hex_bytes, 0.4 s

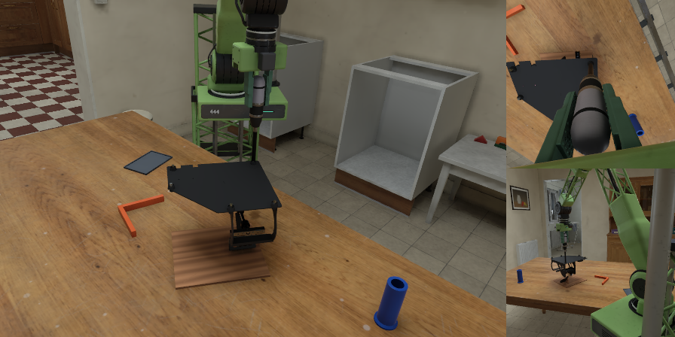R 24 293 833, 0 100 0, 90 0 43, 32. Base. Camera 643, 3 48 88, 100 -5 0

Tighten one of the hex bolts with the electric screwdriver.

80280682F800800800FFF800800800
